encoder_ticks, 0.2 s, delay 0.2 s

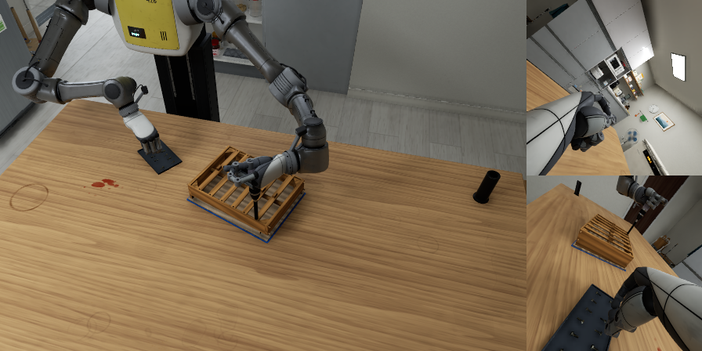R joints 55 24 -76 121 32 -70 51, 465 127 813, -3 3 -100, 57 82 1, 0, tips 18 42 122, 19 61 124, 7 47 80, -11 44 71. L joints 30 56 9 63 132 -75 20, 669 475 1040, -5 -100 5, -100 5 1, 0, tips 25 -82 121, 25 -87 104, 5 -36 68, -13 -35 65. Torso joints 667. Base. Camera 1395 764 1816, -66 -18 -73, -25 97 -1
2675,2326,1182,3421,2413,1252,2628,0,18,42,122,19,61,124,7,47,80,-11,44,71,2385,2685,2152,2761,3548,1190,2278,0,25,-82,121,25,-87,104,5,-36,68,-13,-35,65,667,0,0,2048

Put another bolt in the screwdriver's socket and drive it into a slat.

2674,2327,1182,3423,2412,1251,2629,0,18,41,122,19,60,124,7,47,79,-11,44,71,2385,2688,2155,2763,3552,1190,2284,0,28,-95,110,25,-80,104,5,-40,62,-13,-38,62,668,0,0,2048
